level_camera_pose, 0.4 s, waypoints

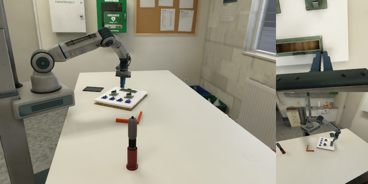R -114 517 1539, -8 98 -18, -93 0 38, 6. Base. Camera 569, 1 34 94, 100 -2 0
R472629635492598482407500538006 B500500500

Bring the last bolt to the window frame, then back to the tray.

R471630635492598482407500538000
